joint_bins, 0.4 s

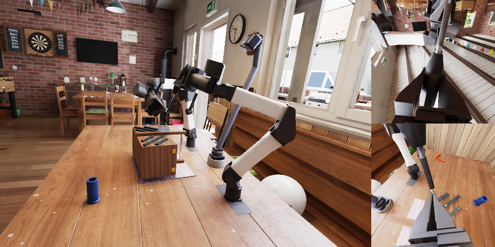R joints 28 13 76 71 30 98, 310 21 318, -24 85 -47, 89 38 23, 1. L joints 35 -37 113 3 58 -8, 263 54 439, 37 -91 18, 88 41 25, 34. Camera 474 923 483, -28 -93 -24, -96 27 7

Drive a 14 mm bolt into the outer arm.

121 129 141 124 128 112 0 128 128 128 128 128 128 77
